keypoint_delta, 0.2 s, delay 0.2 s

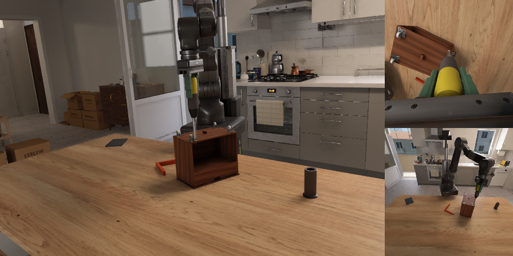R -11 146 1152, -1 100 0, -47 0 -88, 38. Base. Camera 503, -2 23 97, 100 7 0

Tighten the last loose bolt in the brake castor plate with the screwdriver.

R502500499484499467518500532 B500500500
